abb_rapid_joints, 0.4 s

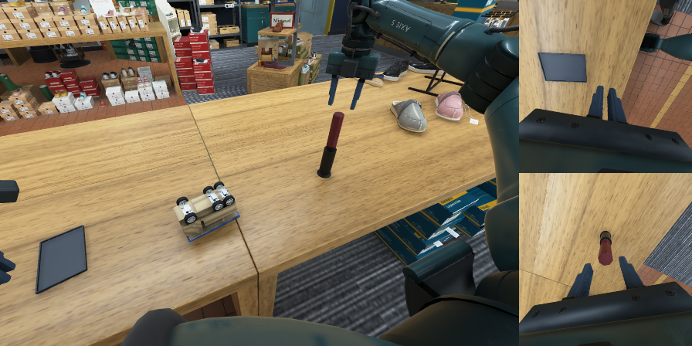R joints 107 51 -98 55 -85 100 53, 547 -460 262, -1 0 -100, -76 -65 0, 48. L joints 76 64 -69 116 -92 100 -39, 402 285 173, 0 0 -100, -100 0 0, 9. Torso joints 343. Base. Head -23 42. Camera 107 -32 518, 68 -29 -67, -39 -92 0
T_ROB_R: MoveAbsJ [106.7,51.3,-98.0,55.1,-84.5,100.2,53.3], vmax, fine, tool0;
T_ROB_R: g_MoveTo 48.1;
T_ROB_L: MoveAbsJ [76.0,64.3,-68.9,116.1,-91.7,100.3,-39.4], vmax, fine, tool0;
T_ROB_L: g_MoveTo 9.4;
Set_torso [343.2];
Set_base [0.0,0.0,0.0];
Set_head [-22.7,42.1];

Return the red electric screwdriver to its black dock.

T_ROB_R: MoveAbsJ [109.3,49.4,-97.4,52.1,-84.7,103.7,52.3], vmax, fine, tool0;
T_ROB_L: MoveAbsJ [75.9,64.3,-68.9,116.1,-91.7,100.2,-39.4], vmax, fine, tool0;
T_ROB_L: g_MoveTo 9.7;
Set_base [0.0,0.1,0.0];
